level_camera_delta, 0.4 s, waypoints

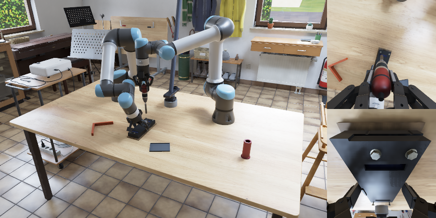R -156 787 1366, 23 87 44, -89 0 46, 85. L -130 566 1461, 1 100 -1, 98 -1 -21, 34. Camera 819, -1 44 90, 100 2 0

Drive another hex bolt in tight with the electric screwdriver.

R500500500500500500500 L498502504500500500490
